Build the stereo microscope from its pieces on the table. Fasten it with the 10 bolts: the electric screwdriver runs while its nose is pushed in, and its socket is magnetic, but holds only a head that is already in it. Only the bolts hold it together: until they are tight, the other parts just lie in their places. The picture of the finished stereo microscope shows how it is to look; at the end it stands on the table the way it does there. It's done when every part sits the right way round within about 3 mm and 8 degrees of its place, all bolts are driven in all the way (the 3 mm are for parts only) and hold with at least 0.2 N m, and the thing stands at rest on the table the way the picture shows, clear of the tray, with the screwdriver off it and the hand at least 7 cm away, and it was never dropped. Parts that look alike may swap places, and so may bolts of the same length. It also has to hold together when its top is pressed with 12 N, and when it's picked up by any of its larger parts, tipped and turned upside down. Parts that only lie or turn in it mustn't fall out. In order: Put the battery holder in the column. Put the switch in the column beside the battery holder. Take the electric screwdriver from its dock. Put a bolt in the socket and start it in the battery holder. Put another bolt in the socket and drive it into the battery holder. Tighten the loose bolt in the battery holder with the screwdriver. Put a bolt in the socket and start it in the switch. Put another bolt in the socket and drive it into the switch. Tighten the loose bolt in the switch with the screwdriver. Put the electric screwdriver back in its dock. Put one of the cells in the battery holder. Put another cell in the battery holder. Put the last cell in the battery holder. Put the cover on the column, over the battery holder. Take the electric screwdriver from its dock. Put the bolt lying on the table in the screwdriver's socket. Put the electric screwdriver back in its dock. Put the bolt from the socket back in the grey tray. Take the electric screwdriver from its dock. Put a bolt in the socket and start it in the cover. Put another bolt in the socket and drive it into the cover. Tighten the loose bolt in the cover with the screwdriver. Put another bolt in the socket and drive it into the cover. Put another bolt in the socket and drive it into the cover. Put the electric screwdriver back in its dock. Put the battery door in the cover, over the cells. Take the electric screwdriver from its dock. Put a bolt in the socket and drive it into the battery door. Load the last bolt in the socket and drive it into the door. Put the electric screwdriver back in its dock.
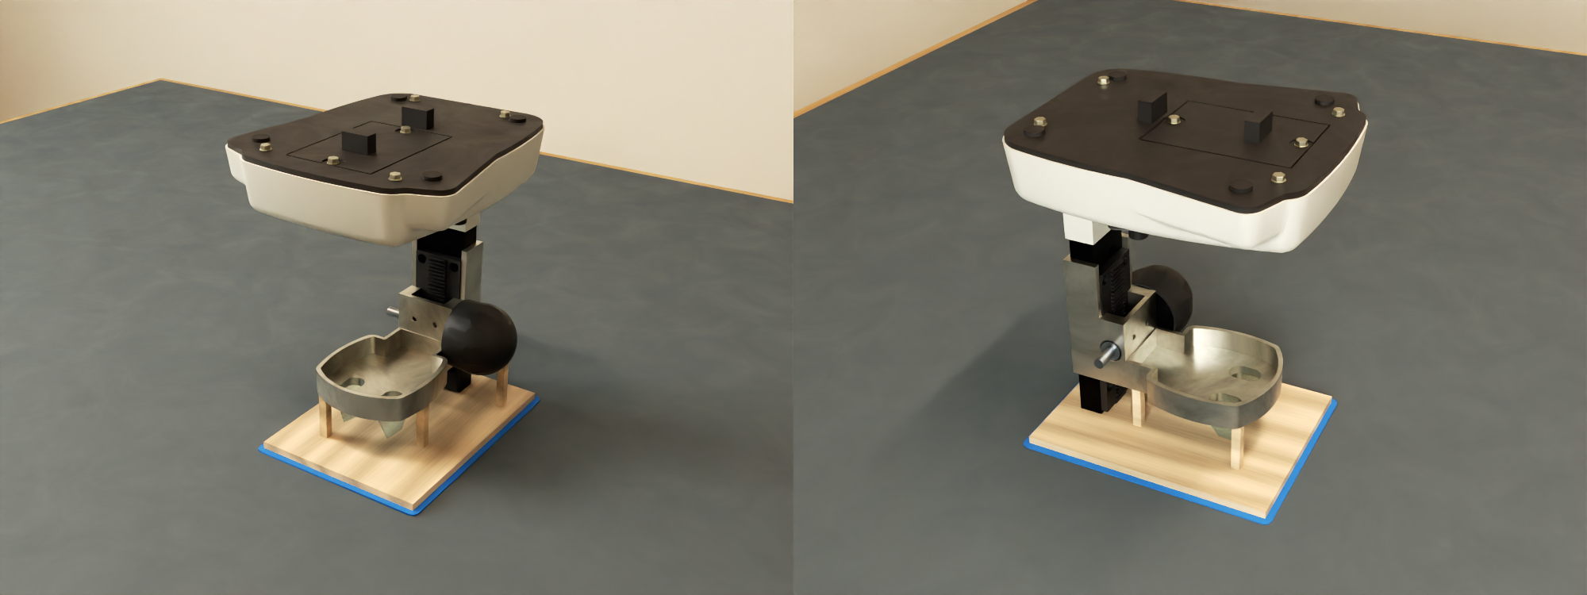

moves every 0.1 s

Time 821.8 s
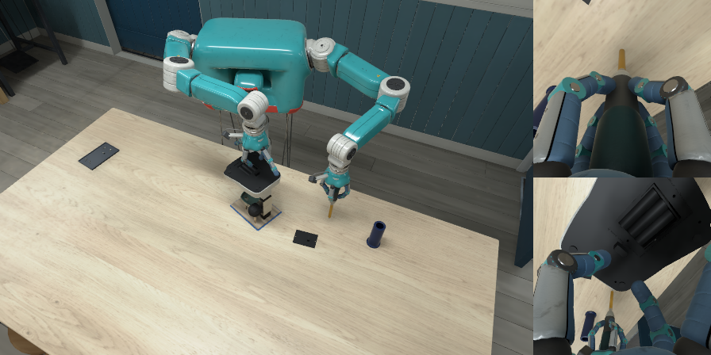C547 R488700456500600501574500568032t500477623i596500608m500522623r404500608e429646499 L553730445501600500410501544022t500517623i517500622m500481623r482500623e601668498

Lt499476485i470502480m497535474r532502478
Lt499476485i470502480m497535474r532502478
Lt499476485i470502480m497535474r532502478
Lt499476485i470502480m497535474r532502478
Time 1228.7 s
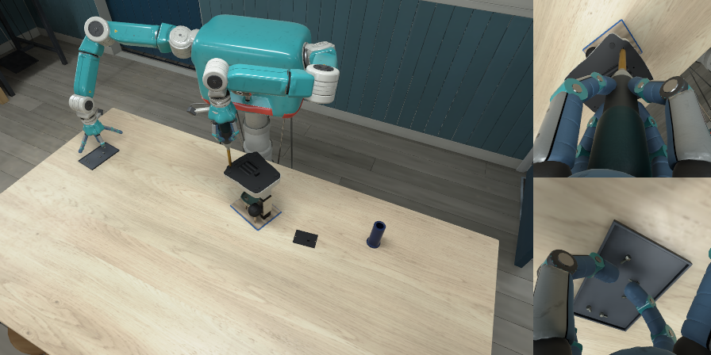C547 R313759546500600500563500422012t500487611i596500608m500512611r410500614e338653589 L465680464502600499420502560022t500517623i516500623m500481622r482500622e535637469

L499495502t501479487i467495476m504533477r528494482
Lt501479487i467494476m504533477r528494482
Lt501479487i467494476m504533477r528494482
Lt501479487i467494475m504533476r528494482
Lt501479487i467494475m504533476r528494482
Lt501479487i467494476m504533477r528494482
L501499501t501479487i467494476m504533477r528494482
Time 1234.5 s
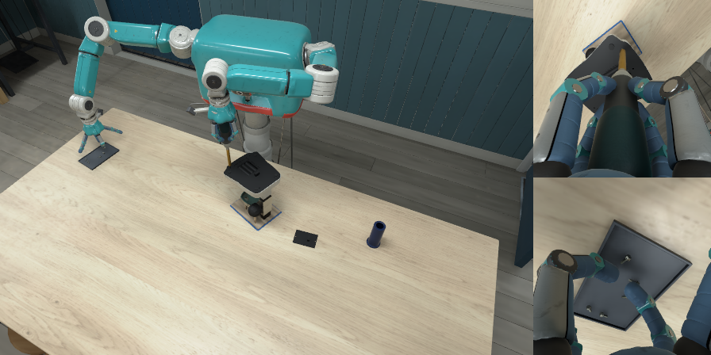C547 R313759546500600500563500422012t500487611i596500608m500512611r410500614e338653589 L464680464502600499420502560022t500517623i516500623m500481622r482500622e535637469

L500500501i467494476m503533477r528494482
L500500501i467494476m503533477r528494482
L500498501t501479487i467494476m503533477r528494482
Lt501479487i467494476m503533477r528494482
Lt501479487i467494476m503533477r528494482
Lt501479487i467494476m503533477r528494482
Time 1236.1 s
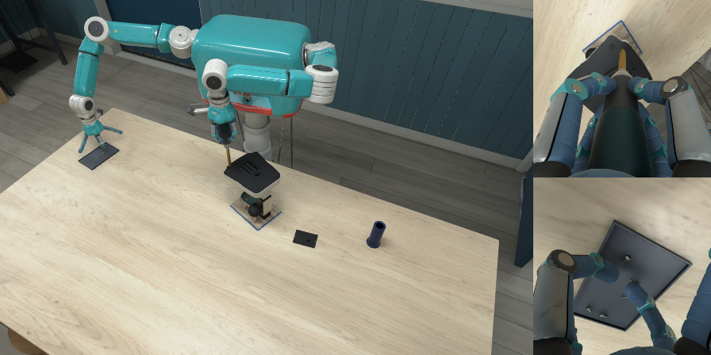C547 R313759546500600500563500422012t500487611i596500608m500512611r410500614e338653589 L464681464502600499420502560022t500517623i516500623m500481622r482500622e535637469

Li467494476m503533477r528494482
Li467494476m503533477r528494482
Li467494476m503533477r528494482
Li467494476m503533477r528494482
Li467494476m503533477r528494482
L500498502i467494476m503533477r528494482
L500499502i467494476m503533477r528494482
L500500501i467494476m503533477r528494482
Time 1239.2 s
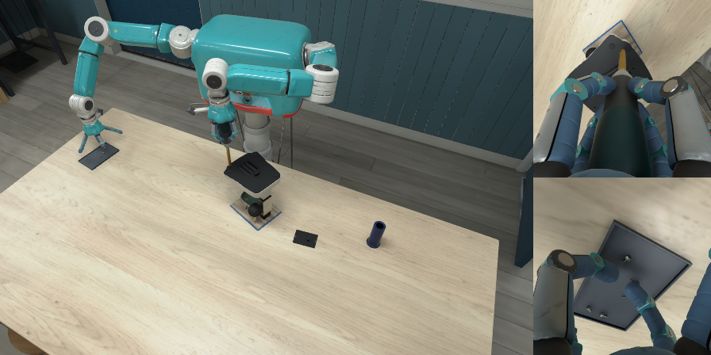C547 R313759546500600500563500422012t500487611i596500608m500512611r410500614e338653589 L464680464502600499420502560022t500517623i516500623m500481622r482500622e535637469

L501500500t501479487i467494476m503533476r528494482
L501500500i467494476m503533477r528494482
L501500500t501479487i467494476m503533477r528493482
L500501501t501479487i467494475m503533476r528493481
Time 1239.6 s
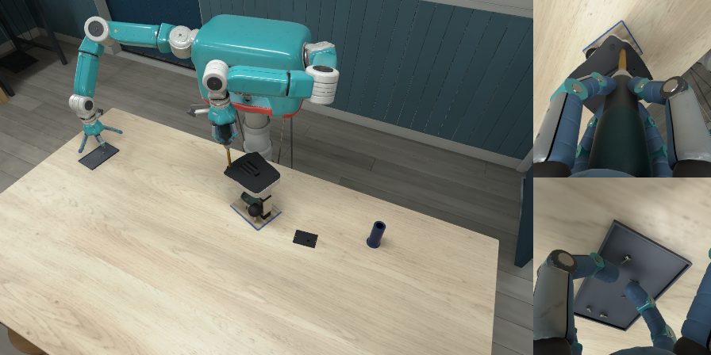C547 R313759546500600500563500422012t500487611i596500608m500512611r410500614e338653589 L464681464502600499420502560022t500517623i516500623m500481622r482500622e535638468

L500501501t501479487i467494476m503533476r528493482
L500500502t501479487i467494476m503533476r528493482
L500499502i467494476m503533477r528493482
L500498501t501479487i467494476m503533477r528493482
Lt501479487i467494476m503533477r528493482
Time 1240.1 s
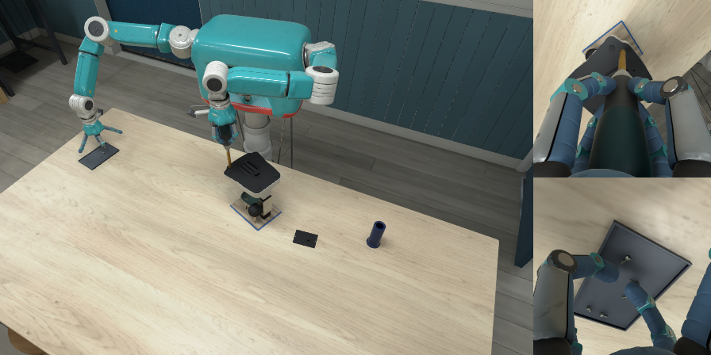C547 R313759546500600500563500422012t500487611i596500608m500512611r410500614e338653589 L464682464502600499420503560022t500517623i516500623m500481622r482500622e535638468

Lt501479487i467494476m503533477r528493482
Li467494476m503533477r528493482
Li467494476m503533477r528493482
Lt501479487i467494476m503533477r528493482
Lt501479487i467494476m503533477r528493482
Lt501479487i467494476m503533477r528493482
Lt501479487i467494476m503533477r528493482
L500497501t501479487i467494476m503533477r528493482
L500495501t501479487i467494476m503533477r528493482
L501494501t501479487i467494476m503533476r528493482
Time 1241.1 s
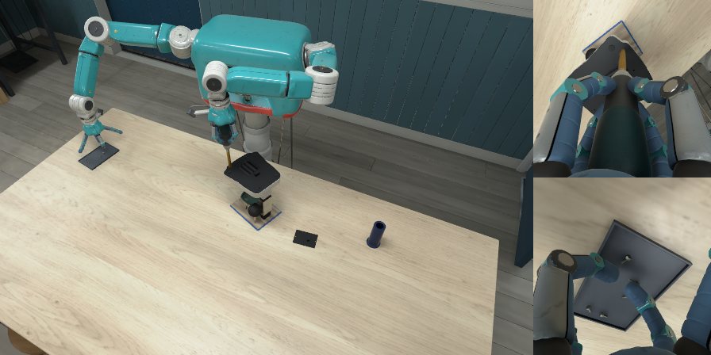C547 R313759546500600500563500422012t500487611i596500608m500512611r410500614e338653589 L464682464502600499420502560022t500517623i516500623m500481622r482500622e535638468

Lt501479487i467494476m503533476r528493482
L501496502t501479487i467494476m503533476r528493482
Lt501479487i467494476m503533477r528493482
Lt501479487i467494476m503533477r528493482
Lt501479487i467494476m503533477r528493482
Lt501479487i467494476m503533476r528493482
Lt501479487i467494476m503533476r529493482
L501498500t501479487i467494476m503533476r529493482
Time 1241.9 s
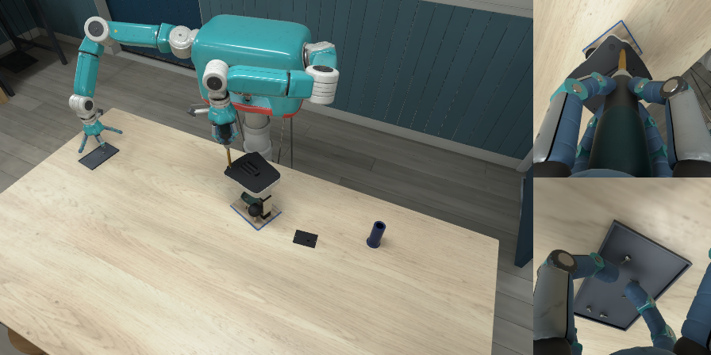C547 R313759546500600500563500422012t500487611i596500608m500512611r410500614e338653589 L464681464502600499420502560022t500517623i516500623m500481622r482500622e535638468

L501499500t501479487i467494476m503533477r529493482
L500500501t501479487i467494476m503533476r529493481
L500500501t501479487i467494476m503533476r529493481
L500500501t501479487i467494476m503533476r529493481
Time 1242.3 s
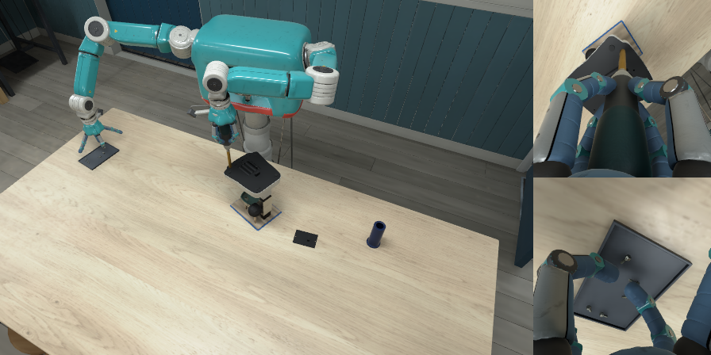C547 R313759546500600500563500422012t500487611i596500608m500512611r410500614e338653589 L464682464502600499420502560022t500517623i516500623m500481622r482500622e535638468

Lt501479487i467494476m503533476r529493481
Lt501479487i467494476m503533476r529493481
Lt501479487i467494476m503533476r529493481
Lt501479487i467494476m503533476r529493481
Lt501479487i467494476m503533476r529493481
Lt501479487i467494476m503533476r529493481
Lt501479487i467494476m503533476r529493481
Lt501479487i467494476m503533476r529493481
Lt501479487i467494476m503533476r529493481
Lt501479487i467494476m502533476r529493481
Lt501479487i467494476m502533476r529493481
Lt501479487i467494476m502533476r529493481
L501499501t501479487i467494476m502533476r529493481
L501501501t501479487i467494476m502533476r529493481
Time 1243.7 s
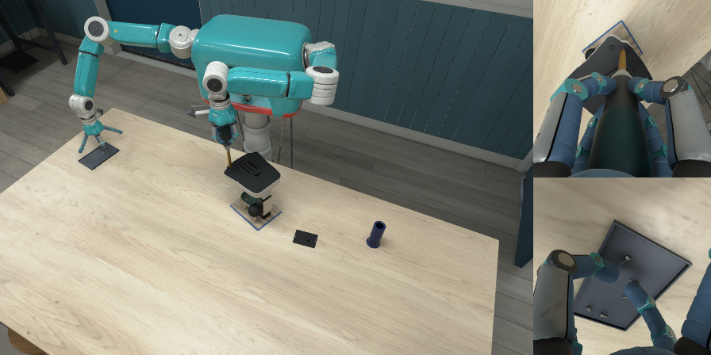C547 R313759546500600500563500422012t500487611i596500608m500512611r410500614e338653589 L464682464502600499420502560022t500517623i516500623m500481622r482500622e535638468

L501502500t501479487i467494476m502533477r529493481
L501503499t501479487i467494476m502533477r529493481
Lt501479487i467494476m502533477r529493481
L501502500i468494476m502533477r529493481
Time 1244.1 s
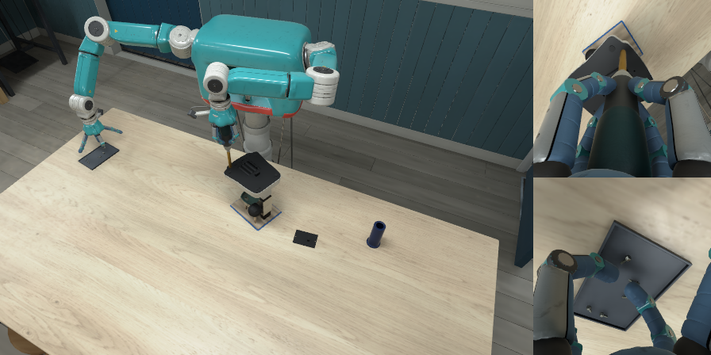C547 R313759546500600500563500422012t500487611i596500608m500512611r410500614e338653589 L465683464502600499420502560022t500517623i516500623m500481622r482500622e536639468

Li468494476m502533477r529493481
Li468494476m502533477r529493481
L500502500i468494476m502533477r529493481
Li468494476m502533477r529493481
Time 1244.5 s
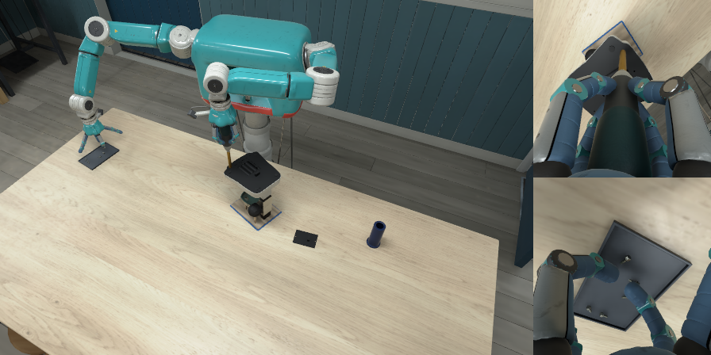C547 R313759546500600500563500422012t500487611i596500608m500512611r410500614e338653589 L464683464502600499420502560022t500517623i516500623m500481622r482500622e536639468

Li468494476m502533477r529493481
Li468494476m502533477r529493481
Li468494476m502533477r529493481
Li468494477m502533477r529493481
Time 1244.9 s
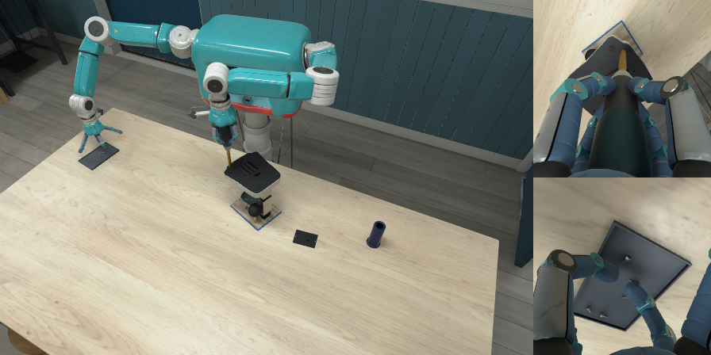C547 R313759546500600500563500422012t500487611i596500608m500512611r410500614e338653589 L464683464502600499420502560022t500517623i516500623m500481622r482500622e535639468

Li468494477m502533477r529493481
Li468494477m502533477r529493481
Li468494477m502533477r529493481
Li468494477m502533477r529493481
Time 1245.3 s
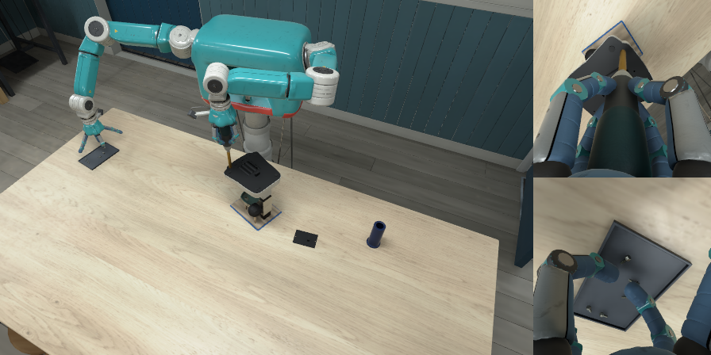C547 R313759546500600500563500422012t500487611i596500608m500512611r410500614e338653589 L464683464502600499420502560022t500517623i516500623m500481622r482500622e535639468

L501502501i468494477m502533477r529493481
Li468494477m502533477r529493481
L501499501i468494477m502533477r529493481
L500496501i468494477m502533477r529493481
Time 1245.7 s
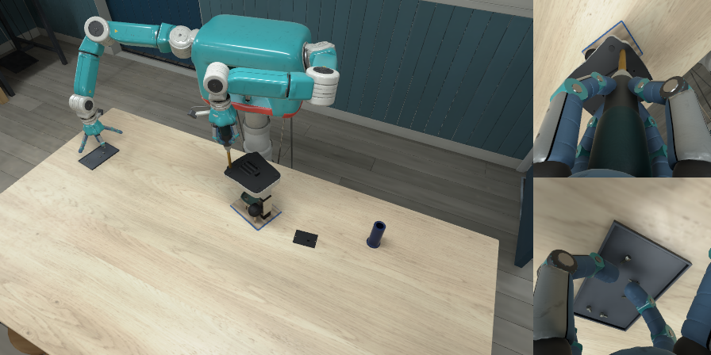C547 R313759546500600500563500422012t500487611i596500608m500512611r410500614e338653589 L465683464502600499420502560022t500517623i516500623m500481622r482500622e536639468

Li468494477m502533477r529493481
Li468494477m502533477r529493481
Li468494477m502533477r529493481
Li468494477m502533477r529493481
Li468494477m502533477r529493481
Li468494477m502533477r529493481
Li468494477m502533477r529493481
Li468494477m502533477r529493481
Li468494477m502533477r529493481
Li468494477m502533477r529493481
Li468494477m502533477r529493481
Li468494477m502533477r529493481
Li468494477m502533477r529493481
Li468494477m502533477r529493481
Li468494477m502533477r529493481
Li468494477m502533477r529493481
Li468494477m502533477r529493481
Li468494477m502533477r529493481
Li468494477m502533477r529493481
Li468494477m502533477r529493481
Li468494477m502533477r529493481
Li468494477m502533477r529493481
Li468494477m502533477r529493481
Li468494477m502533477r529493481
Li468494477m502533477r529493481
Li468494477m502533477r529493481
Li468494477m502533477r529493481
Li468493477m502533477r529493481
Li468493477m502533477r529493481
Li468493477m502533477r529493481
Li468493477m502533477r529493481
Li468493477m502533477r529493481
Li468493477m502533477r529493481
Li468493477m502533477r529493481
Li468493477m502533477r529493481
Li468493477m502533477r529493481
Li468493477m502533477r529493481
Li468493477m502533477r529493481
Li468493477m502533477r529493481
Li468493477m502533477r529493481
Li468493477m502533477r529493481
Li468493478m502533477r529493481
Li468493478m502533477r529493481
Li468493478m502533477r529493481
Li468493477m502533477r529493481
Li468493477m502533477r529493481
Li468493477m502533477r529493481
Li468493477m502533477r529493481
Li468493477m502533477r529493481
Li468493477m502533477r529493481
Li468493477m502533477r529493481
Li468493477m502533477r529493481
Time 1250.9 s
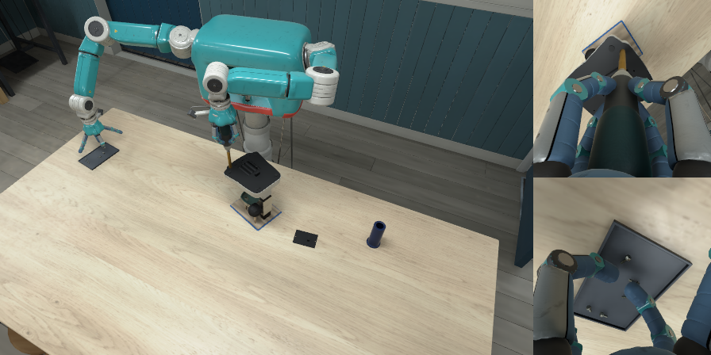C547 R313759546500600500563500422012t500487611i596500608m500512611r410500614e338653589 L464683464502600499420502560022t500517623i516500623m500481622r482500622e535638468

R500502500 L501496501i468493477m502533477r529493481
R500507500 L500493501i468493477m502533477r529493481
R500511499 L497489504501500502500i468493477m502533476r529493480
R499514498 L492484509502500504500i468493477m502533476r529493480
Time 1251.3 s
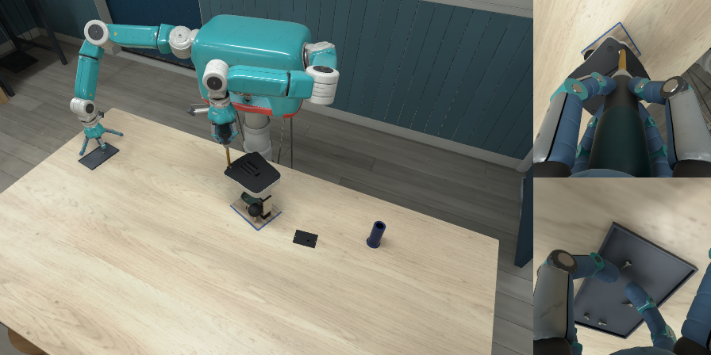C547 R313763545500600500563500422012t500487611i596500608m500512611r410500614e338655587 L463680465500600500420500560022t500517623i516500623m500481622r482500622e535638468

R499513499 L485489516503500509500i468493477m502533476r529493480
R501509501 L476498525505500515500i468493477m502533477r529493481
R501506501r496500496 L472506531506500519500i468493477m502533477r529493481
R501505501r496500497 L470510532506500520500i468493477m502533476r529493480
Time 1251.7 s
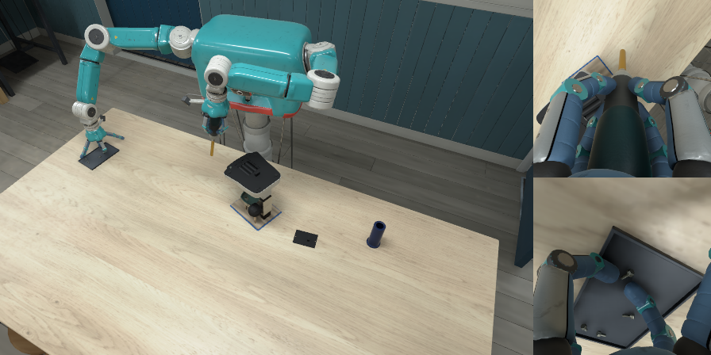C547 R313767545499600499563500422012t500487611i596500608m500512611r408500612e337658585 L454680474481598506422482560022t500517623i516500623m500481622r482500622e535641467

R501504501r496500497 L468512531506500520500i468493477m502533476r529493480
R501503501r497500497 L466512530506500520500i468493477m502533476r529493480
Rr497500497 L469510527506500518500i468493477m502533477r529493481
Rt500500501r497500497 L474509523505500515500i468493477m502533477r529493481
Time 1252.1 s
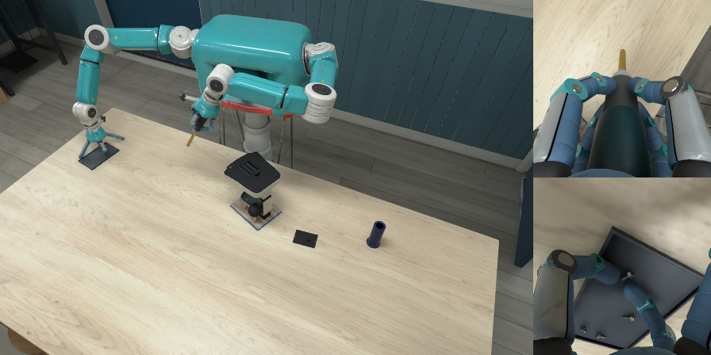C547 R313768545499600500563500422011t500488610i596500608m500512611r403500608e337658585 L438687488452587515432453557022t500517623i516500623m500481622r482500622e534651466

Rm500501501r499500498 L483505515503500510500i468493477m502533477r529493481
Rt500499502r501500500 L493501507i468493477m502533477r529493481
Rm500502501r501500501 Li468493477m502533477r529493480
Rr501500501 Li468493477m502533477r529493480
Rr498500499 Li468493477m502533477r529493480
Rt500498502r499500500 Li468493477m502533477r529493480
Rm500502502r501500501 Li468493477m502533477r529493480
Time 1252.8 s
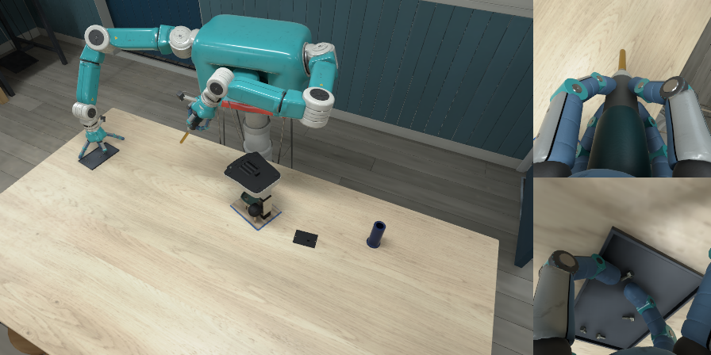C547 R313768545499600500563500422011t500488610i596500608m500512610r403500607e337659585 L435688491447583517435448556022t500517623i516500623m500481622r482500622e533655466

Li468493477m502533477r529493480
Rt500497503 Li468493477m502533477r529493480
Rr501500501 Li468493477m502533477r529493480
Li468493477m502533477r529493480
Rt500497503 Li468493477m502533477r529493480
Rm500503503r502500502 Li468493477m502533477r529493480
Rt500496503 Li468493477m502533477r529493480
Li468493477m501533477r529493480
Li468493477m501533477r529493480
Li468493477m501533477r529493480
R501502502 Li468493477m501533477r529493480
Rt500500502m500500502 Li468493477m501533477r529493480
R501502503t500504501m500496501r501500501 Li468493477m501533477r529493480
Rt500505500m500495500 L500498501i468493477m501533477r529493480
Rt500505500m500495500 Li468493477m501533477r529493480
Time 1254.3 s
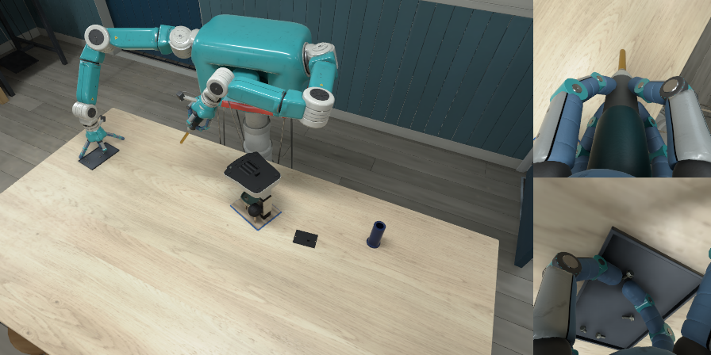C547 R313768545499600500563500422007t500490611i596500608m500510611r403500608e337658585 L435688491447583517435448556022t500517623i516500623m500481622r482500622e533655466

Rt500505500m500495500r501500500 Li468493477m501533477r529493480
Rt500504501m500496501 Li468493477m501533477r529493480
Rt500500499m500499499r501500501 Li468493477m501533477r529493480
Rt500501498i497500503m500497497r503500503 Li468493477m501533477r529493480
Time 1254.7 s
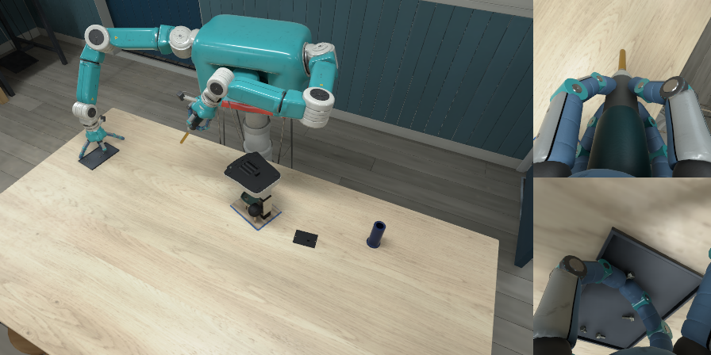C547 R313768545499600500563500422000t500495611i596500608m500506611r404500608e337658585 L435688491447583517435448556022t500517623i516500623m500481622r482500622e533655466

Ri495500504r504500503 Li468493477m501533477r529493480
Ri495500504r505500504 Li468493477m501533477r529493480
Ri495500504m500497499r505500504 Li468493477m501533477r529493480
Ri495500504r505500504 Li468493477m501533477r529493480
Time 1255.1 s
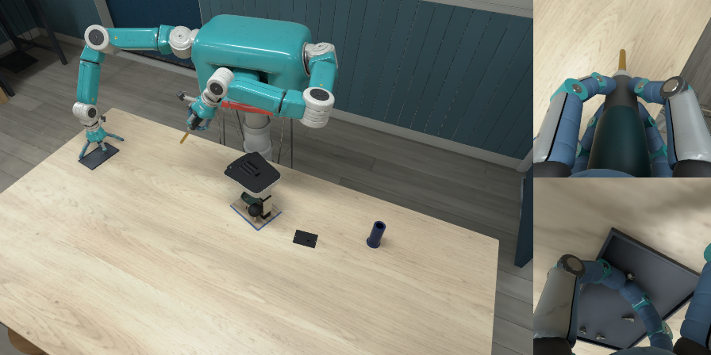C547 R313768545499600499563500422000t500494610i592500612m500506610r404500608e337659585 L435688491447583517435448556022t500517623i516500623m500481622r482500622e533655466

Rt500501500i495500504 Li468493477m501533477r529493480
Ri495500504 Li468493478m501533477r529493481
Rr505500504 Li468493478m501533477r529493481
Ri496500503 Li468493477m501533477r529493480
Ri498500502 Li468493477m501533477r529493480
Li468493477m501533477r529493480
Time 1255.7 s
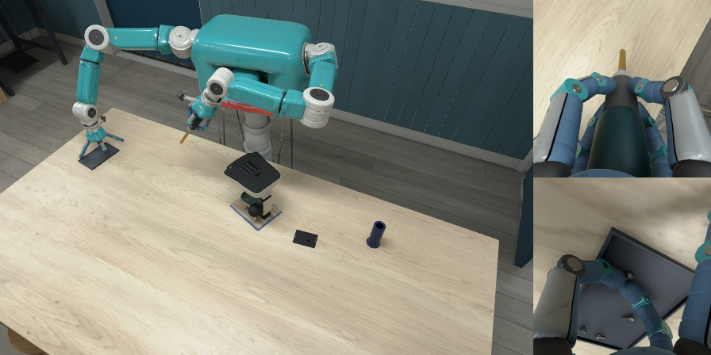C547 R313768545499600499563500422000t500494610i590500614m500506610r404500608e337658585 L435688491447583517435448556022t500517623i516500623m500481622r482500622e533655466

Ri498500501 Li468493478m501533477r529493481
Li468493478m501533477r529493481
Li468493477m501533477r529493480
Rt500504497m500494495 Li468493477m501533477r529493480
Rt500507495i499500501m500489492 Li468493477m501533477r529493480
R501500502t500508494i498500502m500487490 Li468493478m501533477r529493481
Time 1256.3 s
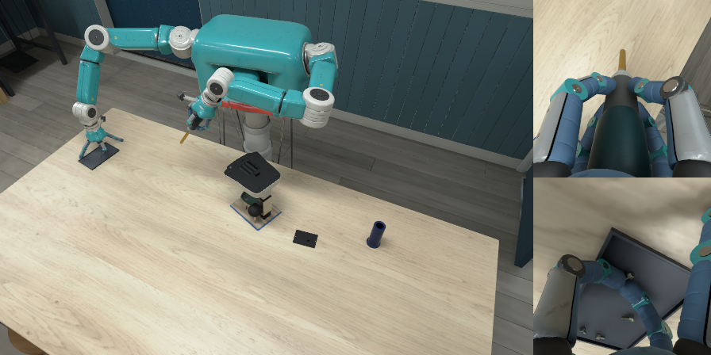C547 R313768545500600500563500422000t500494610i589500614m500506610r404500608e337659585 L435688491447583517435448556022t500517623i516500623m500481622r482500622e533655466

R501496501i497500502 Li468493478m501533477r529493481
R501491501t500509493i496500503m500487489 Li468493477m501533477r529493480
R501486500r505500504 Li468493477m501533477r529493480
R508480497499502498500i496500502r505500504 Li468493477m501533477r529493480
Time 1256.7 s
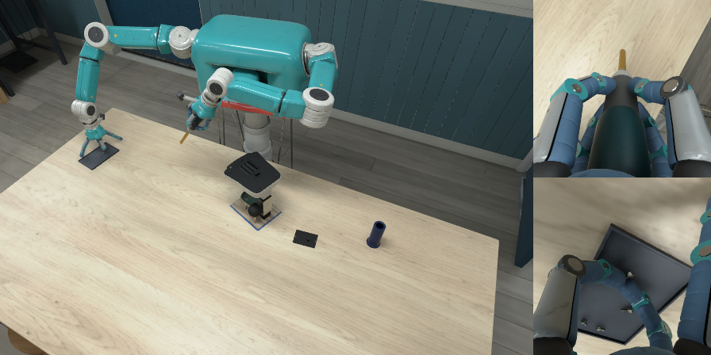C547 R313764545500600500562500422000t500494610i586500617m500505611r409500612e337657586 L435688491447583517435448556022t500517623i516500623m500481622r482500622e533655466

R519474494498504494500i498500501r505500504 Li468493478m501533477r529493481
R530474488498507491500r506500504 Li468493478m501533477r529493481
R538478481497509489500i497500502r506500504 Li468493478m501533477r529493481
R542482478497510487500i496500502r506500503 Li468493477m501533477r529493480
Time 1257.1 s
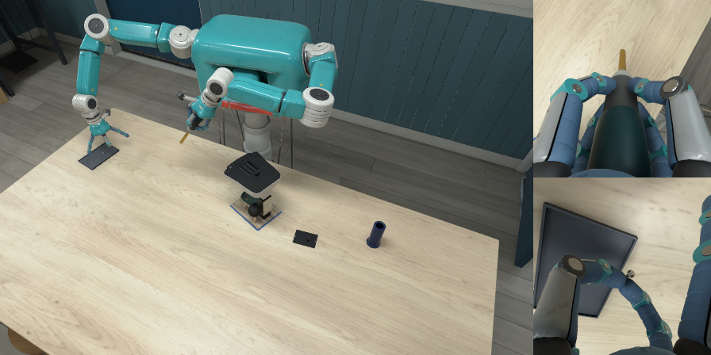C547 R328754538514599495552489416000t500494610i583500619m500505611r415500617e338651590 L435688491447583517435448556022t500517623i516500623m500481622r482500622e533655466

R544485477498511486500r506500503 Li468493477m501533477r529493480
R545488478499511485500r506500503 Li468493477m501533477r529493480
R545489478499511485500i497500501 Li468493478m501533477r529493481
R545490478499511485500i497500501r503500502 Li468493478m501533477r529493481
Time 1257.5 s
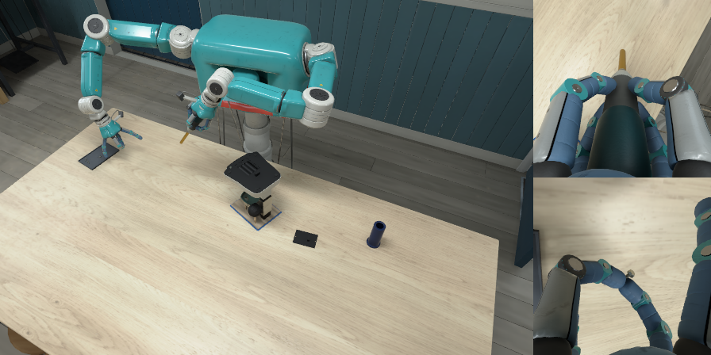C547 R345750530531595491536479409000t500494610i579500620m500505611r421500619e338651588 L435688491447583517435448556022t500517623i516500623m500481622r482500622e533655466

R545491479499510485500i497500502r503500502 Li468493478m501533477r529493481
R545491480500510485500i497500501r503500502e499503487 Li468493477m501533477r529493480
R544490479501510485500 Li468493477m501533477r529493480
R543490478501510485500i499500500 Li468493477m501533477r529493480
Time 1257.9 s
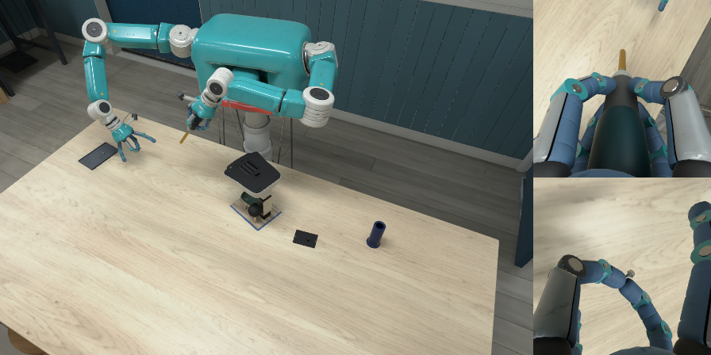C547 R367746519552584484514473405000t500494610i575500622m500505611r424500622e338653583 L435688491447583517435448556022t500517623i516500623m500481622r482500622e533655466

R544491479502509485500 Li468493478m501533477r529493481
R544489479502509485500 Li468493478m501533477r529493481
R545489479502508484500 Li468493478m501533477r529493481
R546490478502508484500 Li468493477m501533477r529493480
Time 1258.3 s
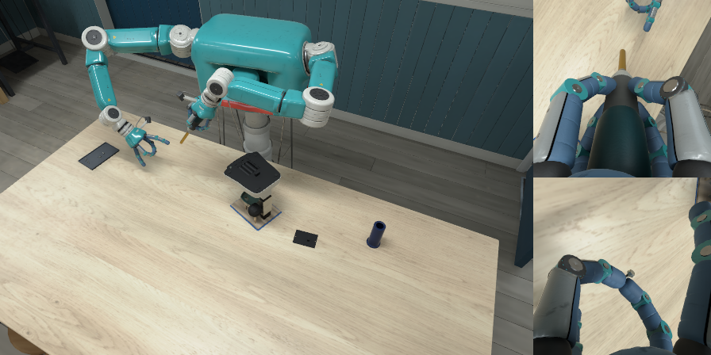C547 R387742509567571479495476403000t500494610i575500622m500505611r424500622e338657576 L435688491447583517435448556022t500517623i516500623m500481622r482500622e533655466

R548491477503508484500 Li468493477m501533477r529493480
R542492480503507486500 Li468493478m501533477r529493481
R532493485503505489500 Li468493478m501533477r529493481
R520494491502503493500 Li468493478m501533477r529493481
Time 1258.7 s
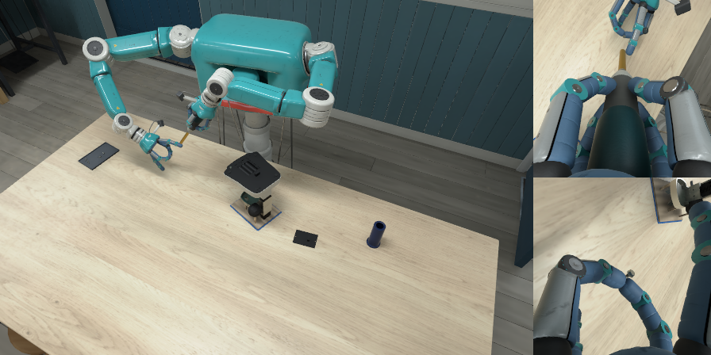C547 R404739501577559476483483403000t500494610i575500622m500505611r424500622e339664568 L435688491447583517435448556022t500517623i516500623m500481622r482500622e533655466

R508496497 Li468493477m501533477r529493480
Li468493477m501533477r529493480
Li468493478m501533477r529493481
Li468493478m501533477r529493481
Li468493478m501533477r529493481
Rt500512489m500482482 L498502502i468493477m501533477r529493480
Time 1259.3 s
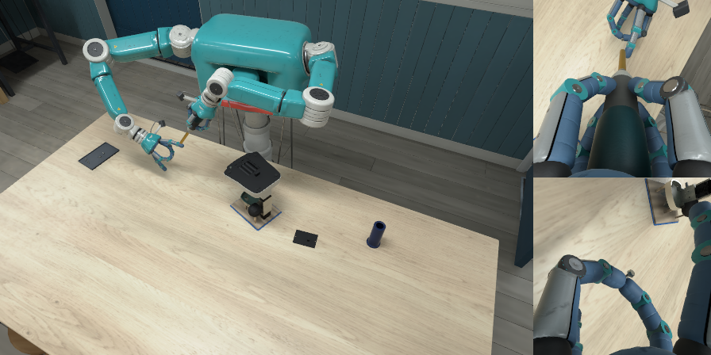C547 R405739501578558476482483403000t500494610i575500622m500505611r424500622e339665567 L435688491447583517435448556022t500517623i516500623m500481622r482500622e533655466

Rt500513489m500480481 L494509504i468493477m501533477r529493480
Rt500514488m500480480 L488518505i468493478m501533477r529493481
L482526506i468493478m501533477r529493481
L481529506i468493478m501533477r529493481
